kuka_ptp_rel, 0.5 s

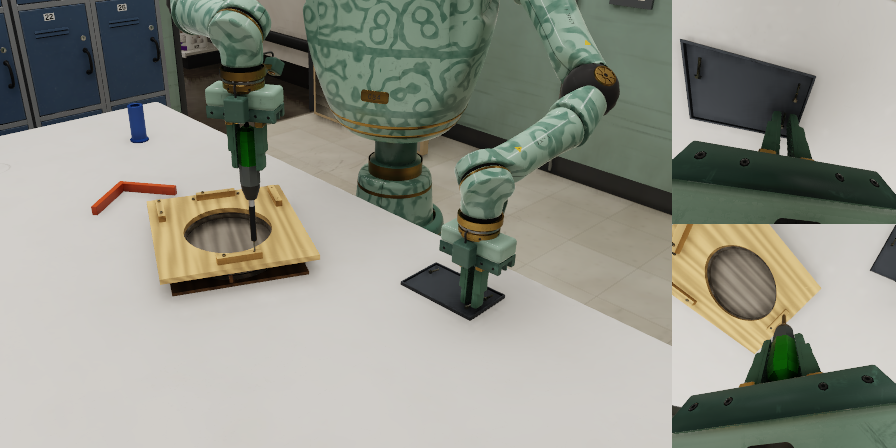R joints 80 12 -78 67 110 -113 82, 548 -62 982, 0 0 -100, -15 99 0, 30. L joints 43 37 -55 75 80 -94 35, 482 302 780, 0 0 -100, 37 93 0, 10. Torso joints 380. Base. Camera 1433 482 1402, -81 -36 -46, -40 91 0

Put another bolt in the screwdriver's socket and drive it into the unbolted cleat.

R: PTP_REL {A1 0.24, A2 0.05, A3 0.01, A4 0.14, A5 0.30, A6 -0.23, A7 0.21}
R: GRIP(15.5)
L: PTP_REL {A1 -0.06, A2 -0.06, A3 -0.01, A4 -0.10, A5 -0.14, A6 0.16, A7 -0.08}
